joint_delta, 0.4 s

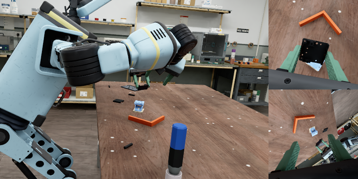R joints 112 91 -67 104 -43 91 -41, 394 -402 262, 0 71 -71, -86 36 35, 62. L joints 92 25 -58 103 -97 74 -32, 502 -19 141, 1 -66 -75, -99 10 -11, 53. Torso joints 353. Base. Camera 6 -1199 422, 35 91 -23, 94 -34 7

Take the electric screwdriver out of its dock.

R493535536422409624422503 L570451422457475568216487
